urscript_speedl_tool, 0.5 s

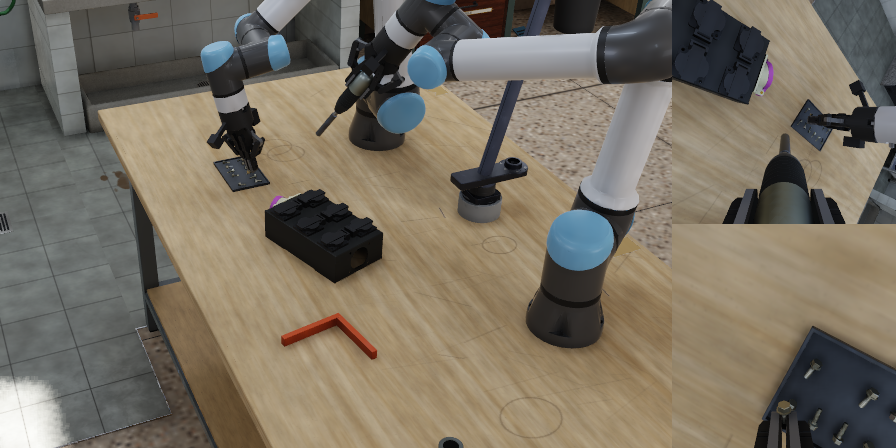R -185 1121 1954, 24 97 -4, -75 22 63, 2. L 68 848 1816, -50 83 24, -75 -56 36, 34. Camera 1946, 1 55 83, 100 -2 0

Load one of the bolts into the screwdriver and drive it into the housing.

speedl(in_tool([-0.006, -0.039, -0.002, 0.32, -0.10, -0.61]), a=5) # right
rq_move(254) # right
speedl(in_tool([0.000, 0.000, 0.000, 0.00, 0.00, 0.00]), a=5) # left
rq_move(183) # left
